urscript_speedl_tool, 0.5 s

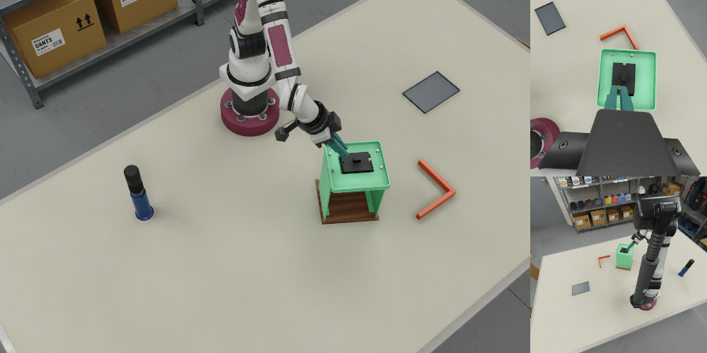R 186 1145 812, 51 86 7, 7 4 -100, 6. Camera 2135, 0 84 54, 100 0 0

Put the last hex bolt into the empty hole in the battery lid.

speedl(in_tool([-0.014, 0.010, 0.012, -0.02, 0.00, -0.04]), a=5)
rq_move(255)
